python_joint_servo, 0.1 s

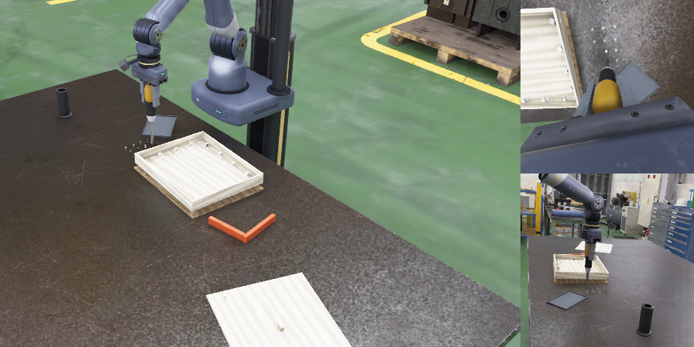R joints -16 29 86 0 65 5, 487 123 163, 0 0 -100, 18 -98 0, 36. Torso joints 430. Base. Camera 1514 1648 1062, -60 -59 -54, -73 68 5
arm.servo_j([-0.279, 0.512, 1.501, 0.000, 1.127, 0.095])
arm.gripper.move(0.036)
torso.move(0.430)
base.move(0.000, 0.000, 0.000)

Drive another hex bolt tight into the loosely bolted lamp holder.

arm.servo_j([-0.279, 0.503, 1.492, 0.000, 1.146, 0.095])
arm.gripper.move(0.000)
